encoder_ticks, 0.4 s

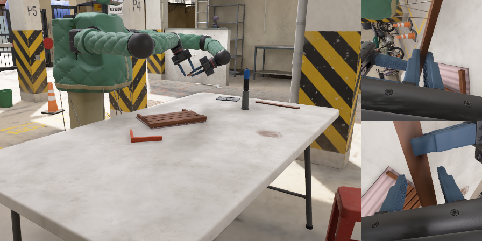R joints 90 25 -89 130 -119 96 -10, 595 66 222, 49 5 -87, 80 39 47, 49. L joints 86 46 -95 106 147 -90 -17, 595 113 205, -79 -39 -47, 49 5 -87, 8. Torso joints 612. Base. Camera 1387 -1719 470, -41 87 -27, 90 43 0
3068,2333,1037,3527,694,3135,1933,49,3030,2569,965,3251,3720,1025,1850,8,612,0,0,2048

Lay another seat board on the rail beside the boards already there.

3065,2334,1033,3525,688,3129,1926,49,3030,2569,965,3252,3720,1025,1849,0,613,0,0,2048
